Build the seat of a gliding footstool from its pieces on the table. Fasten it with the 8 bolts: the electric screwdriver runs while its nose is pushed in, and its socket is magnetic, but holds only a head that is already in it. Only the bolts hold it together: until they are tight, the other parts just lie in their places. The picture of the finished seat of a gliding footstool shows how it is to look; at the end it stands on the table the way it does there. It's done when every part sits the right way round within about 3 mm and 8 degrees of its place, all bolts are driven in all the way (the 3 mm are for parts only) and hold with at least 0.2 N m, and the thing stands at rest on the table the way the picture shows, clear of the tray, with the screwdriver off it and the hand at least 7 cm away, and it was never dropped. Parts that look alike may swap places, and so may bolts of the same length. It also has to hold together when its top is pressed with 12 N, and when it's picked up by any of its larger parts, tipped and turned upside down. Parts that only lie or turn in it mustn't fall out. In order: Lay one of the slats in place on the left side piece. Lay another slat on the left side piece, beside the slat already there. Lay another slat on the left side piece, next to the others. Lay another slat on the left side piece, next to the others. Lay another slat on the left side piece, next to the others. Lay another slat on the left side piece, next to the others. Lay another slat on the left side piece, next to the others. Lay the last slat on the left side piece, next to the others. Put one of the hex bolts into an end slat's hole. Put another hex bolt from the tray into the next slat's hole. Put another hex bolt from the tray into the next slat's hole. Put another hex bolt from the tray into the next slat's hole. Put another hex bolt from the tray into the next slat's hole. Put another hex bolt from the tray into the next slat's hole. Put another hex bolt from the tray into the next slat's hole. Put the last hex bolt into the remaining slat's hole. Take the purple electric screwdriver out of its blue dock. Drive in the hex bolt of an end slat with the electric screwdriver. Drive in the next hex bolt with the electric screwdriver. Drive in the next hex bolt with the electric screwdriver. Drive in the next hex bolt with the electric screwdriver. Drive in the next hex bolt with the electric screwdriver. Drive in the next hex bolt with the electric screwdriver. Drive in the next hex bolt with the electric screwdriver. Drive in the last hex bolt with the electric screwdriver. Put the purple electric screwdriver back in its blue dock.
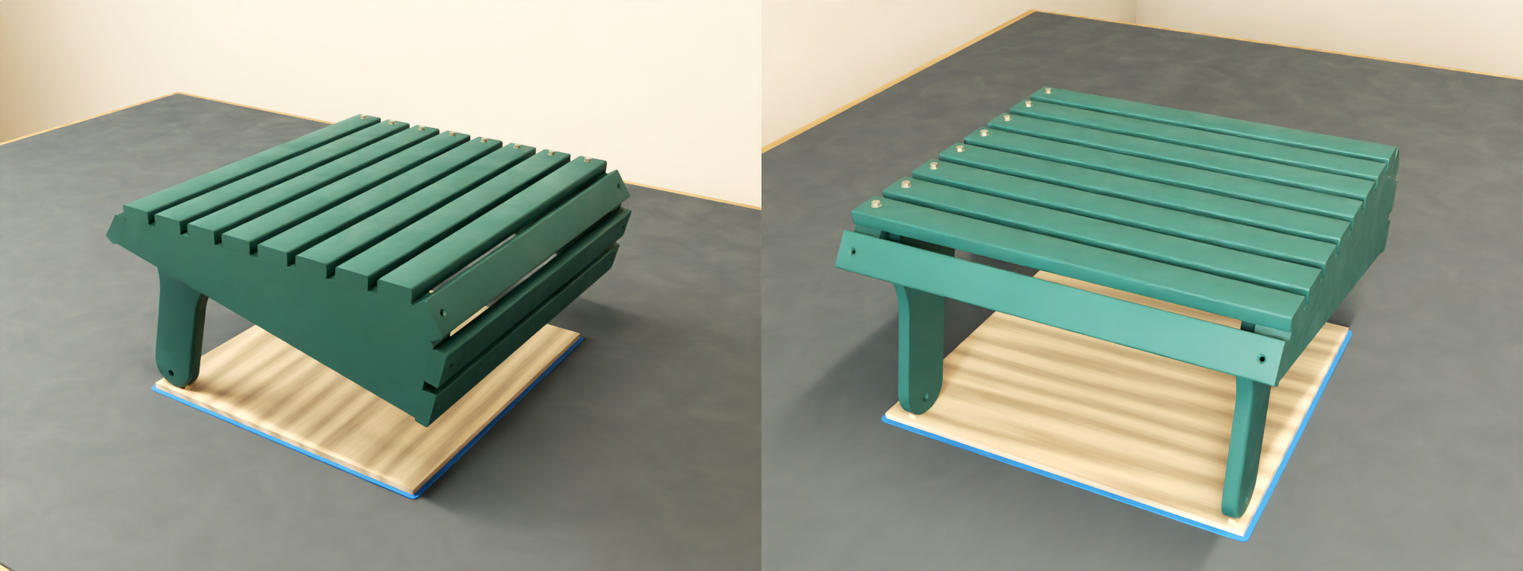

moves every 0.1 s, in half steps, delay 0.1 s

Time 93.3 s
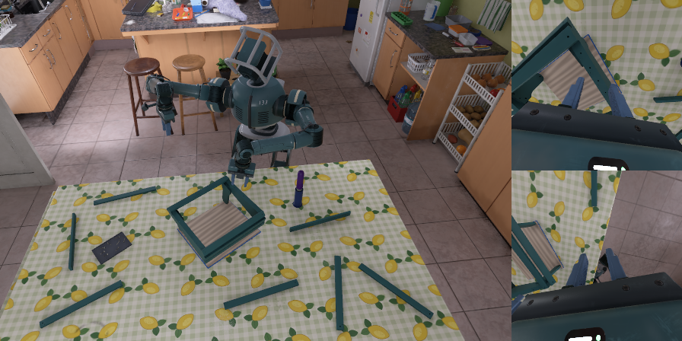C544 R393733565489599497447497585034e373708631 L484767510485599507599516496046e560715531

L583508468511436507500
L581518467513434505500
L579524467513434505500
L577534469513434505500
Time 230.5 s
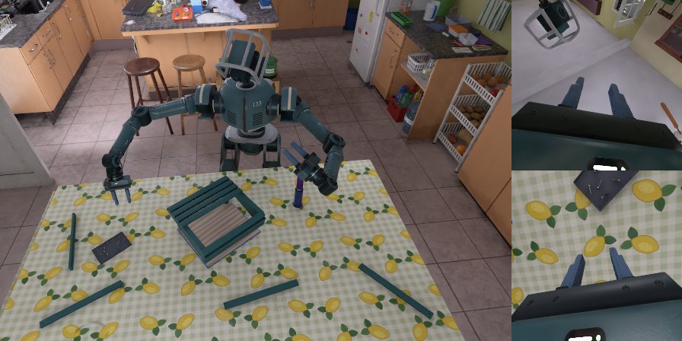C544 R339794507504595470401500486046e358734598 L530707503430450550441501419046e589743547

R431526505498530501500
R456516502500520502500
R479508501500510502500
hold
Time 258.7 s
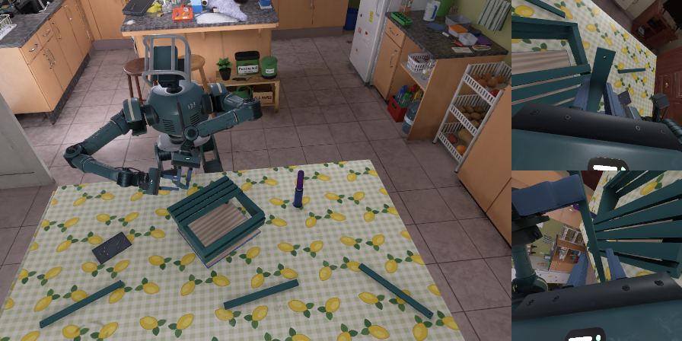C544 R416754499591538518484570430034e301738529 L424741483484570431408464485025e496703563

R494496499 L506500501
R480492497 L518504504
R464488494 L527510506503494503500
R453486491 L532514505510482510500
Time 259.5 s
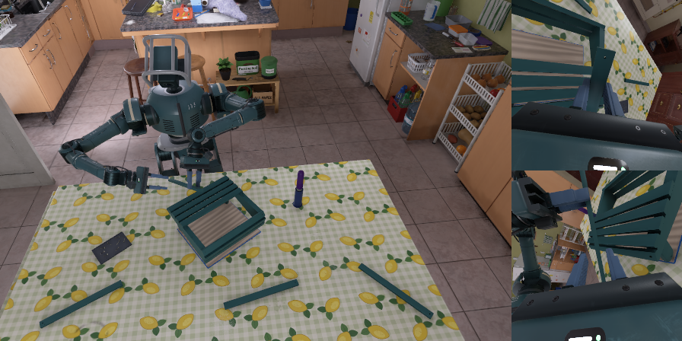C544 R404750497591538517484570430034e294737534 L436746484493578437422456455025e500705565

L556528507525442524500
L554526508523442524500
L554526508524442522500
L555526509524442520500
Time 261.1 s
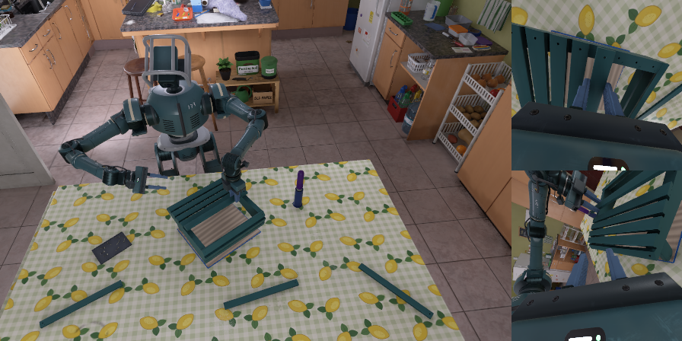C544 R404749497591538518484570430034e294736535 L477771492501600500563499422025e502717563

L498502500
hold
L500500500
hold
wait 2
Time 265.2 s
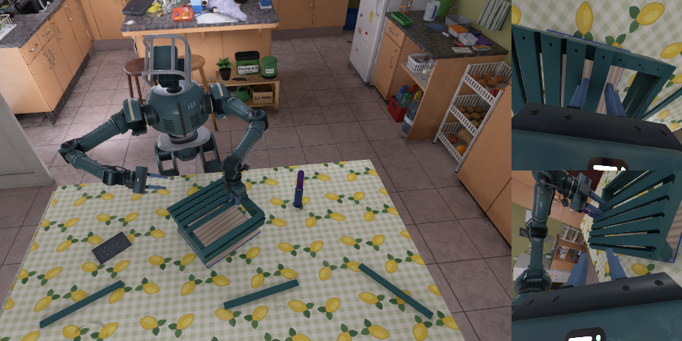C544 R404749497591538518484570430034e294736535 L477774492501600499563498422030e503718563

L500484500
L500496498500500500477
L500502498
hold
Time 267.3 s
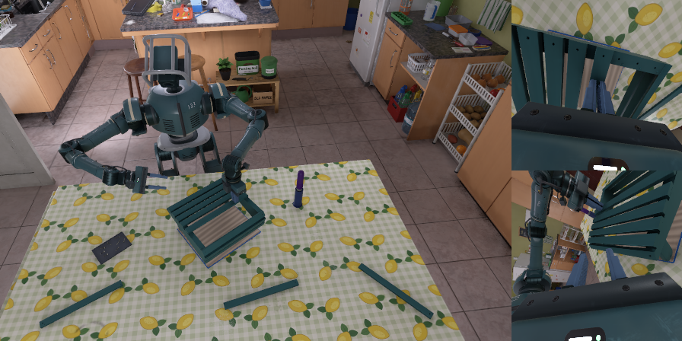C544 R404749497591538518484570430034e294736535 L477773492501600499563498422005e502718563

hold
L500510502
L497510503
L495508505
L495508505
L497508505
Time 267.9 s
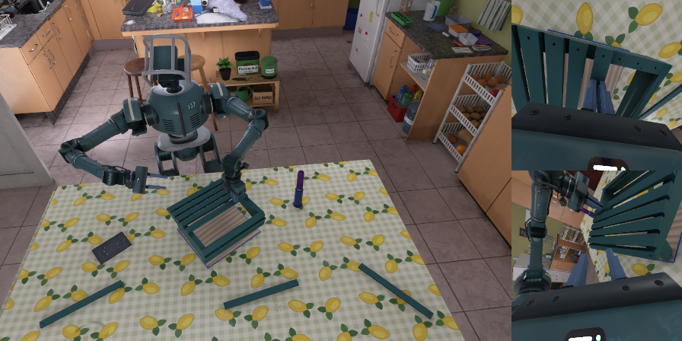C544 R404749497591538518484570430034e294736535 L477773492502600498563498422005e503717563

L496508507
L494508507
hold
hold
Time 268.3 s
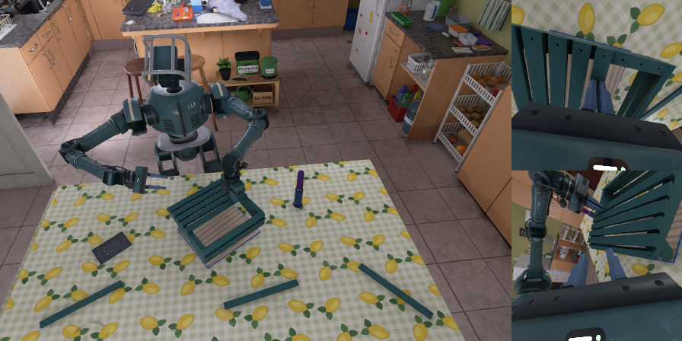C544 R404749497591538518484570430034e294736535 L476773493502600498563498422004e503718563

hold
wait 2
Le502518499
hold
hold
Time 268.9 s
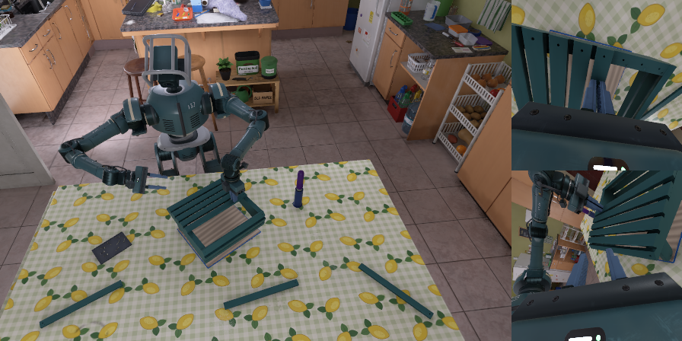C544 R404749497591538518484570430034e294736535 L476773493501600498563498422005e504719563

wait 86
L497506503
L495506505
L494506507
L494504507
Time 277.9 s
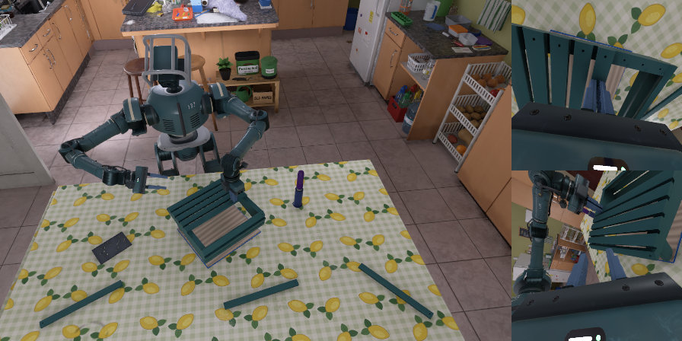C544 R404749497591538518484570430034e294736535 L476773493502600498563498422004e504720564

hold
L500506500
L503506497
L505506495
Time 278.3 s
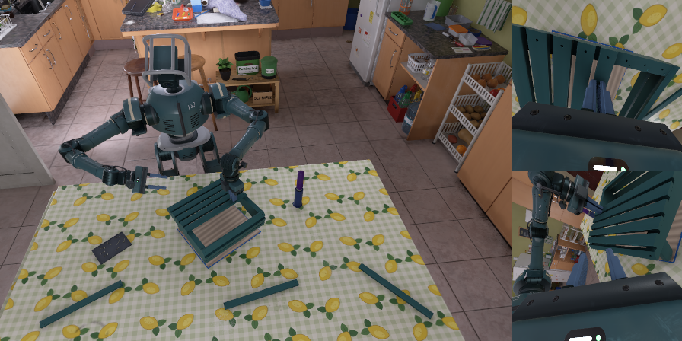C544 R404749497591538518484570430034e294736535 L475773494501600499563498422005e504719564

R490506498505502505512 L505498495
R470512495514504511500 L505486495
R444520495526506522500 L501474496
R418530498536510533500 L496468499
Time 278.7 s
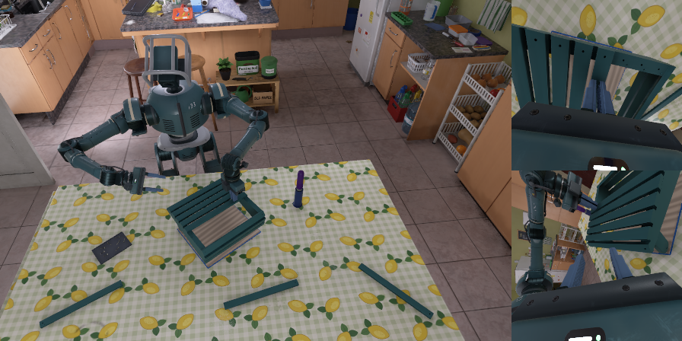C544 R400751496589542519478574436046e293735536 L476772493501600499563499422005e504719563

R403536494540514540500 L498478500
R396540490542518542500 L500490500
R394540488541522544500
R394536490541524546500
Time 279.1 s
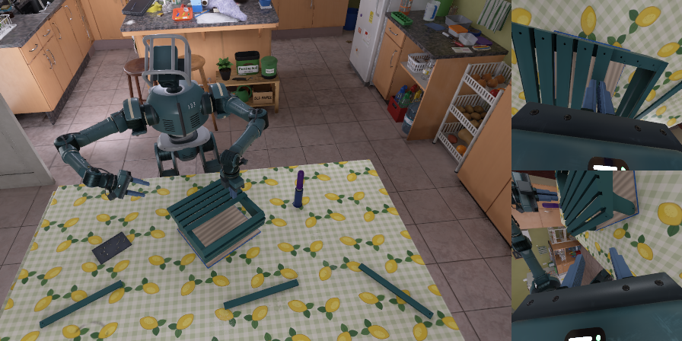C544 R378760495576560524449578464046e288732541 L476768493501600499563498422005e503717563

R395534492536524547500
R397534493534526549500
R397536493531530550500
R393536494528532549500
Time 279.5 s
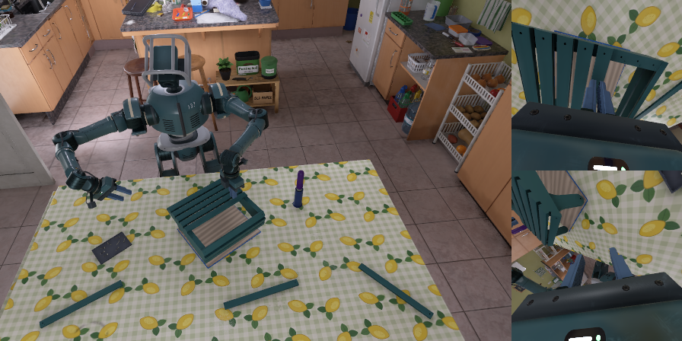C544 R355767493557576530420561497046e286730544 L476768493501600499563498422005e503717563

R391538493524534549500
R391538493521536550500
R391538493519538550500e494492507
R393540494515538551500
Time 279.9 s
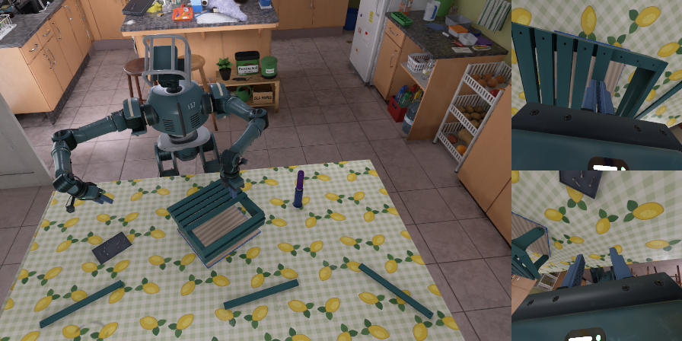C544 R330776492535588532408526529046e284730547 L476768493501600499563498422005e503717563

R393538492511538552500
R391536491509540551500
R392532489505540550500
R389532491501540549500
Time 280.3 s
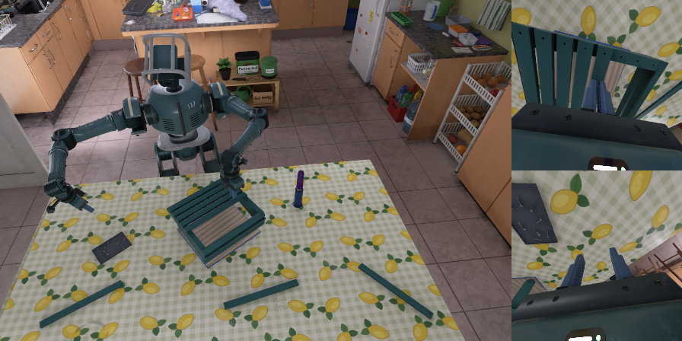C544 R306783491511594533419489557046e283729548 L476768493501600499563498422005e503716563

R388530488497542551500
R389530485493542550500
R395530484489540549500
R396532486486538550500
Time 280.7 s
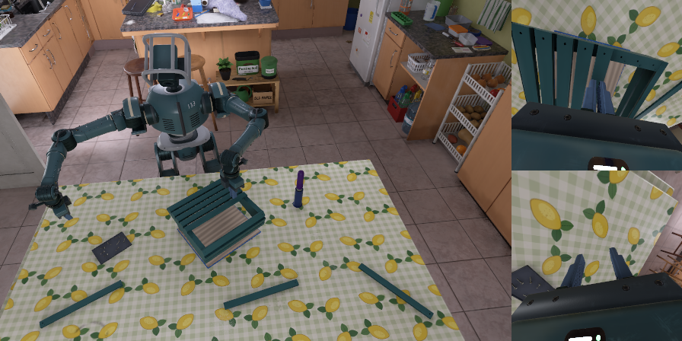C544 R282789489486594531449466579046e283730548 L476768493501600499563498422005e503716563

R396532490482538549500
R395530492479538548500
R394528490477536548500
R393528485473534547500e509506486
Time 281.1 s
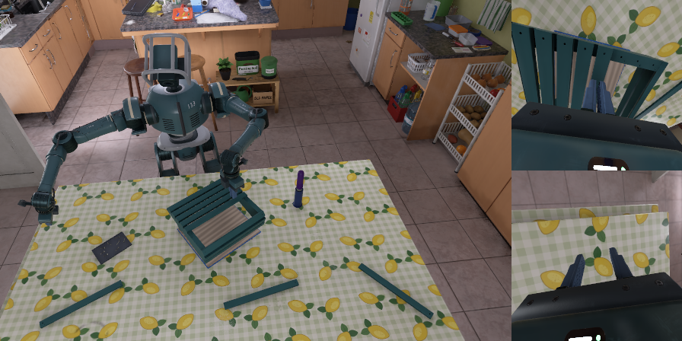C544 R259795488462588527489466593046e283732547 L476768493501600499563498422005e503716563

R395528484471532547500
R396528486469530544500
R414526488471524536500
R438518492477516528500
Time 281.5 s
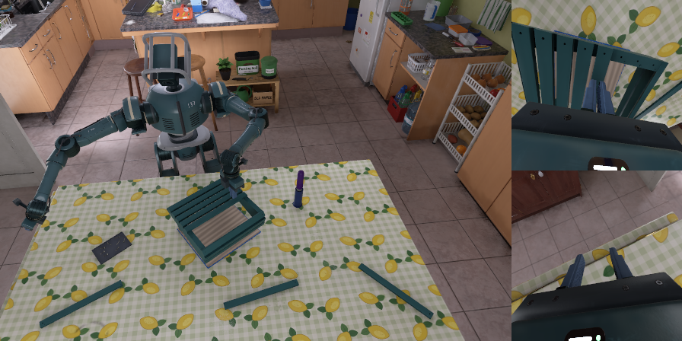C544 R237800486440577522521488597046e287735543 L476768493501600499563498422005e503716563

R464510494486508517500
R487504495492502506500
hold
hold
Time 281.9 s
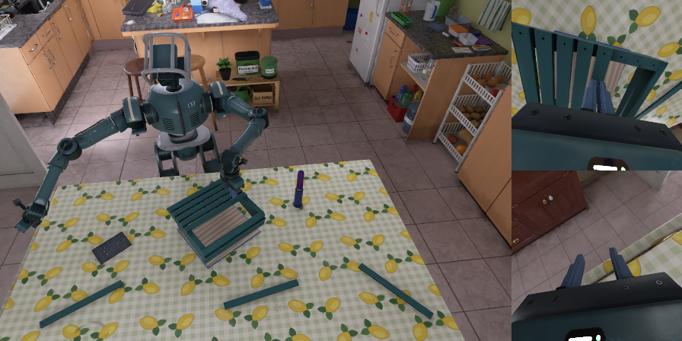C544 R231802486434572519527499596046e288738541 L476768493501600499563498422005e503716563

hold
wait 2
B500500502
B498499508
B495498518
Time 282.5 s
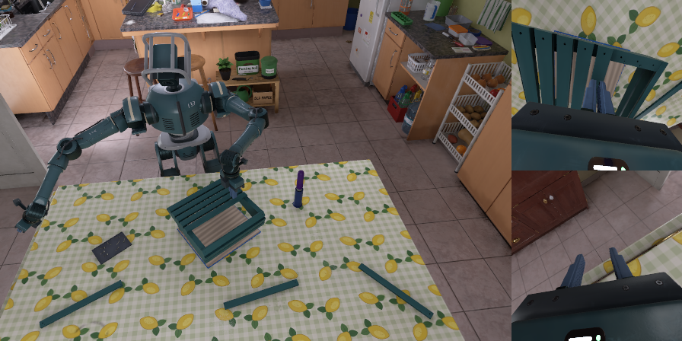C544 R231802485434572519527499596046e288737541 L476768493501600499563498422005e503716564

B492496530
B490494540
B488493550
B486492558
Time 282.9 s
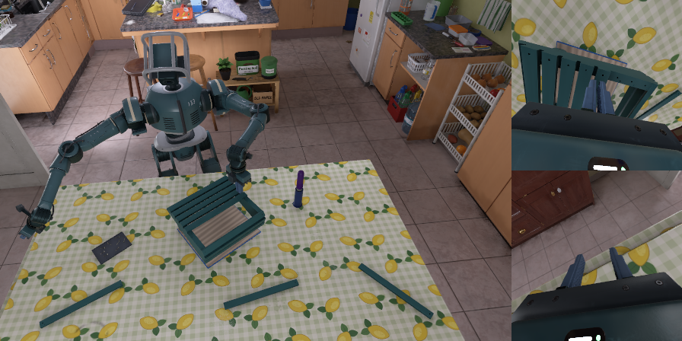C544 R240802474432572513518499598046e293738535 L484768503501600499569498428005e505716575

B485491565
R500500500 L500500500 B483490570
B482490574
B482490577
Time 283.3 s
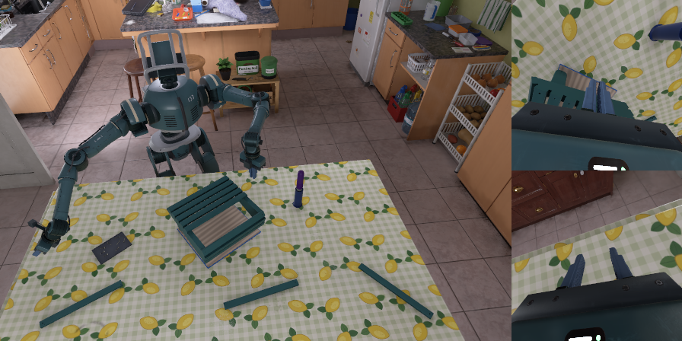C544 R266802451431572500499499600046e305738521 L499768526502600499582498443005e506716601

B482489578
B481489578
B482489575
B483490571
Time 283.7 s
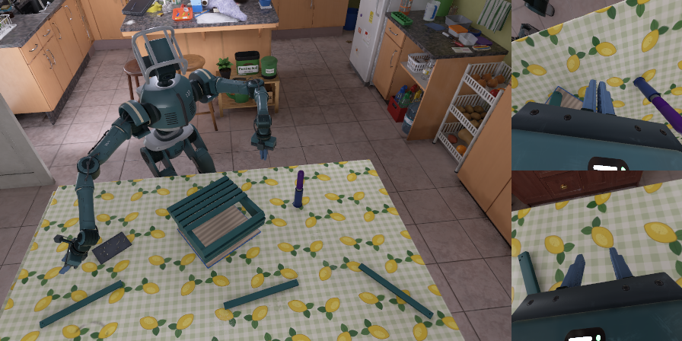C544 R302802430433572484476499597046e324738507 L511768558502600500593498464005e500716633

B484491566
B486492560
B488493552
B490494543
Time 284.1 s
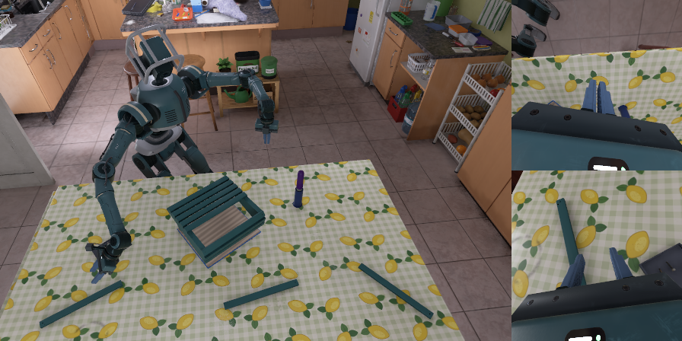C544 R336802420438572470456499590046e342738500 L515768588502600500599498483005e489716659

B492496533
B494497522
B497499511
hold
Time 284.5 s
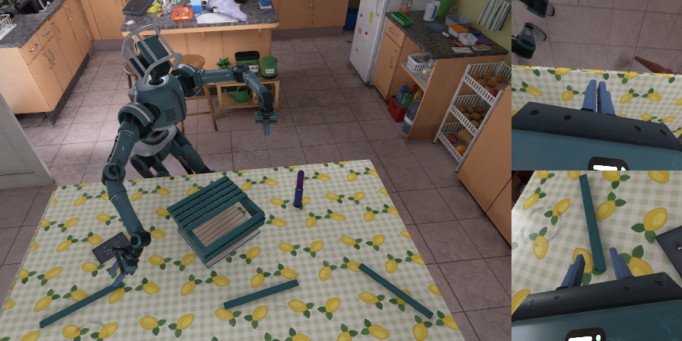C544 R355802417441572464447499585046e352738497 L514768603502600500600498494005e481716671

hold
hold
hold
hold
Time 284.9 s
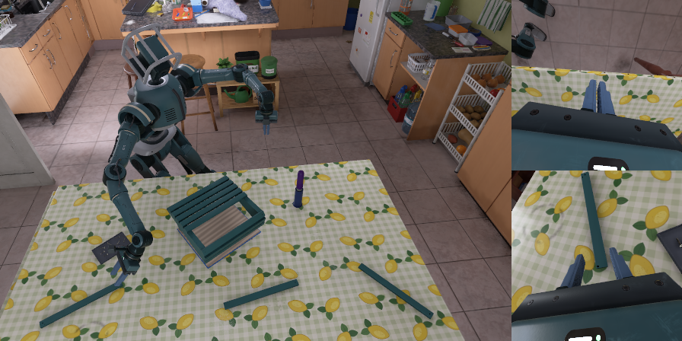C544 R356802417442572463446499584046e353738497 L514768604502600500600498495005e481716671

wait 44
R500500500500500500503
R496508499496500507500
R490516498491500514497
R491522496487500520500
R489524495486500524500
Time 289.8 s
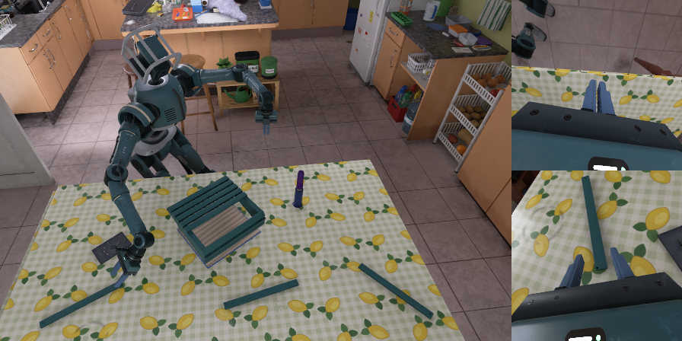C544 R355804417438568461446499584047e354739497 L514768604502600500600498495005e481716671

R493526496490500516500
R495526497
R497524497
R500524500
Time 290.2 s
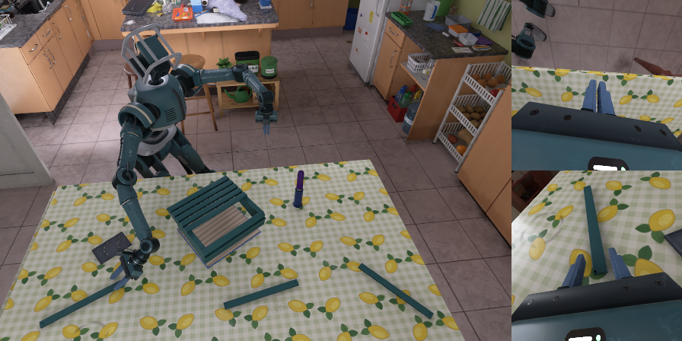C544 R353809416431558457447499585044e361746499 L514768604502600500600498495005e481716671

R502516500
hold
hold
R500500500500500500460
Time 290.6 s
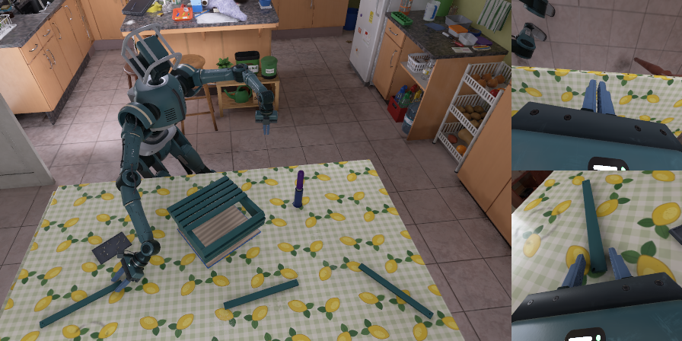C544 R353813416431558457447499585044e364748500 L514768604502600500600498495005e481716671

R500500500500500500460
R500500500500500500460
R500498500500502500467
hold
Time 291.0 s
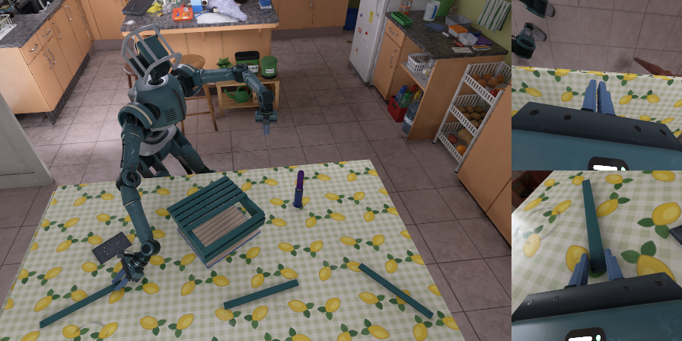C544 R353813416431558457447499585026e364748500 L514768604502600500600498495005e481716671

hold
hold
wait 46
R500494500 L499496498498502500539
R500476500 L494484492496510499500
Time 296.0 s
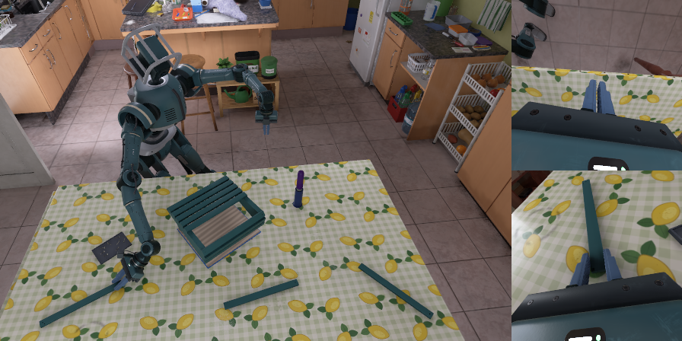C544 R353812416431558458447499585025e364749500 L514768604502600500600498494005e481716671

R500454498 L486468489493520496500
R502438499 L477452484487530493500
R502424500 L472440481484538490500
R498410500 L467430476482544490500
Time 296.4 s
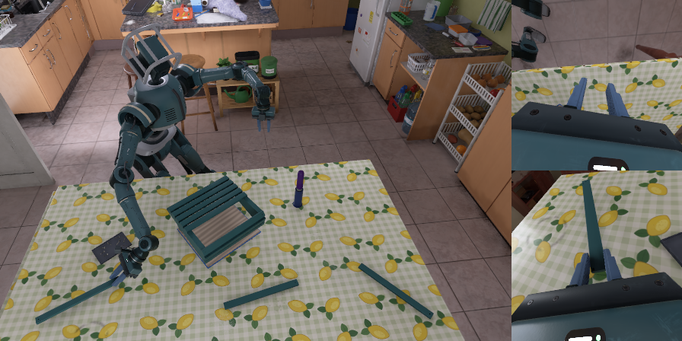C544 R354802416431558458447499585025e359742498 L511760601505600492597493477041e480714674

R496400499 L465426473482546488500
R498396500 L466428472483546486500
R500394500 L467430472484546482500
R502390500 L469430472484546480500
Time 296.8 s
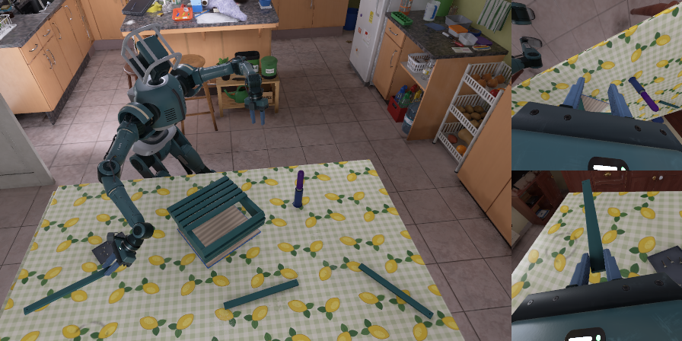C544 R354780416431558458447499585025e349733497 L503744594510597476582479447044e479709678

R502390500 L471428475484546480500
R498392500 L469428474485544478500
R500396498500496502500 L467428472485542476500
R512404494502490500500 L467430474485542474500
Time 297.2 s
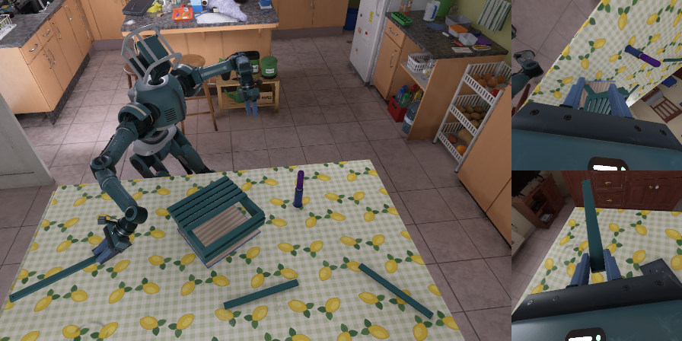C544 R354756416431558457447499585025e345727497 L496727588515591461555459427044e478704680

R532426485509476498500 L469432474486542472500
R559468475515456497500 L470430477486540470500
R581500467517440496500 L469430474488538471500
R594510466517434496500 L467432474490536471500
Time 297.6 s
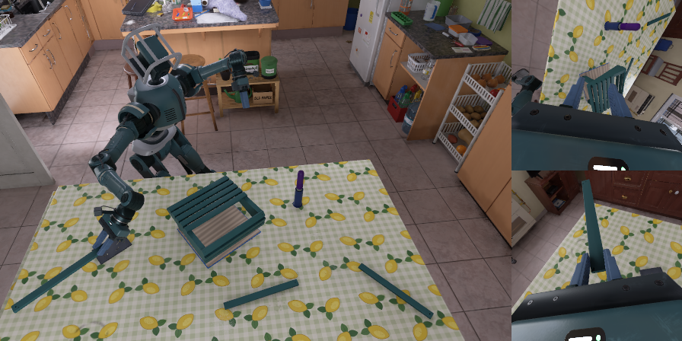C544 R363744412444564447427494569025e345724498 L489712583520582446519443420044e477700680

R601508470513434497500e508490500 L473446475491530475500
R610502476507432497500 L485472474493518484500
R615496483503430497500 L496498474497508493500
R618490488499432498500 L503516476499502498500
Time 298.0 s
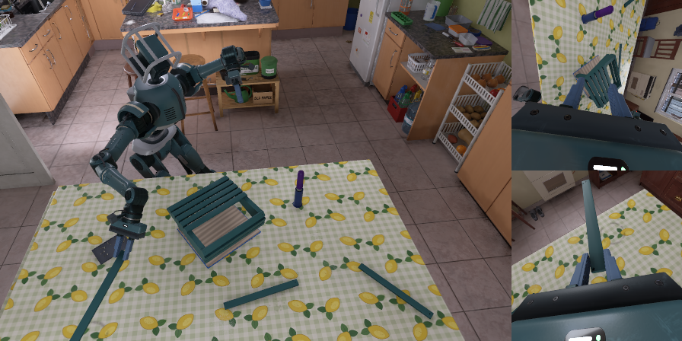C544 R385745405478571433403492523025e347722497 L484702577521576439495438422044e476696678

R619480492492432498500 L504518482
R615472498486434497500 L501512494
R610464503481436496500
R607454508477438495500
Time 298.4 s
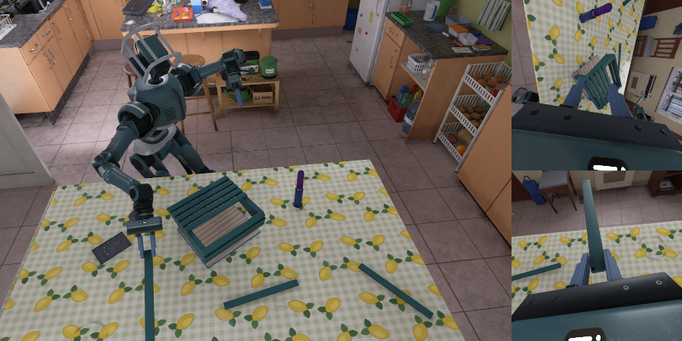C544 R411740404515566426404492473025e349722497 L484705574522575438494438422044e476697676

R606444512473442494500
R603434518466446494500
R598434527463450493500
R591446540463456490500e502498500
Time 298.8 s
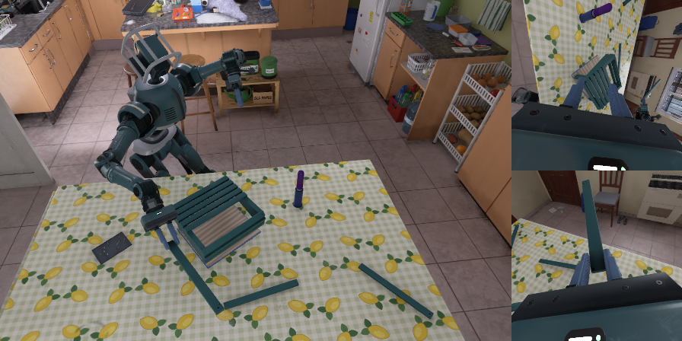C544 R434727407550548428424485437025e352722497 L484705574522575438495438422044e476697676

R584474552474462490500
R569514567502470492500
R556548579526476496500
R549564581533478497500
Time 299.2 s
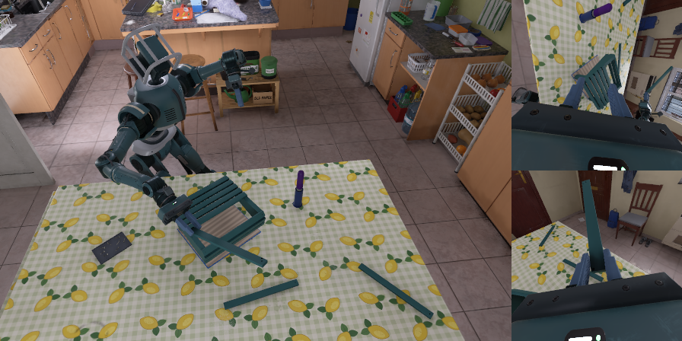C544 R450725420570538440442483421025e352723497 L484705574522575438495438422044e476698675

R545570580535478500500 L500500500
R543568582535478500500
R537562587535478498500
R528556593535478498500
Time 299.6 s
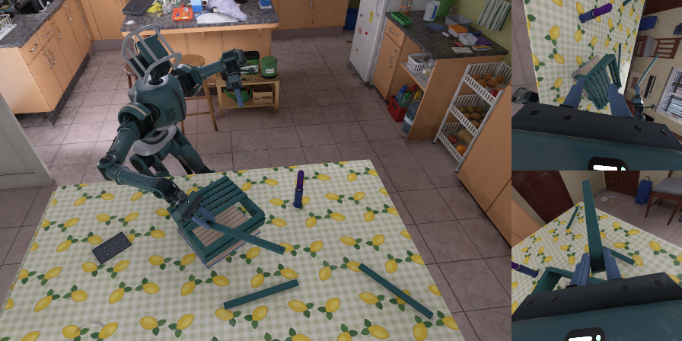C544 R460740438579551465456506410025e353725497 L484705574522575438495438422044e476698675

R521552597533478499500
R518548599533478499500
R517542603535480500500e496504499
R517532604535480500500
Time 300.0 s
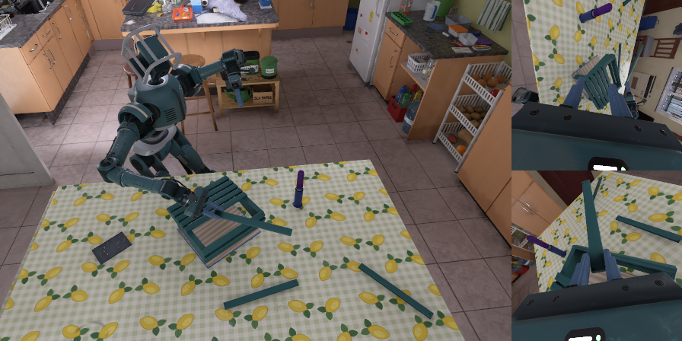C544 R465752459582556492471530409025e352728497 L484705574522575438495438422044e476698675

R514524608537478498500
R507522612537476498500
R500518615537476498500
R495514618539478501500
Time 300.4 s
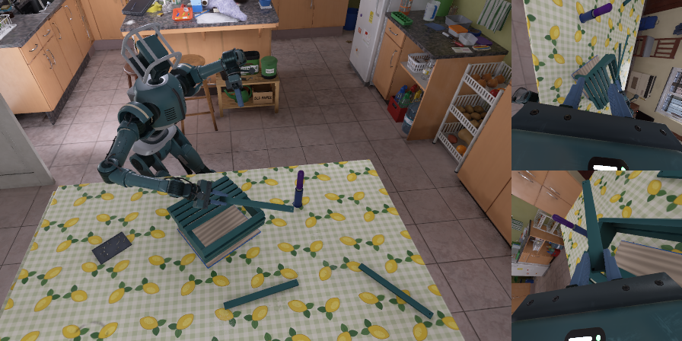C544 R468758482581554522486555417025e352730497 L484705574522575438495438422044e476697676

R493506619541478501500
R489500619544476498500
R484492613544478496500
R477484610546478496500
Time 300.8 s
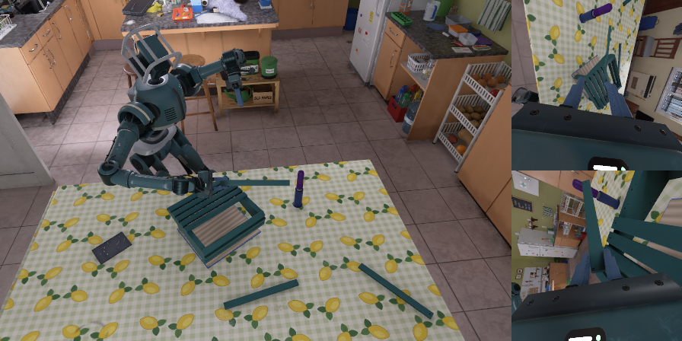C544 R467760508575542551499578438025e351733497 L484705574522575438495438422044e476697676

R473474609548476497500
R471466608550478497500e496510501
R468460603554480496500
R461450596556478497500
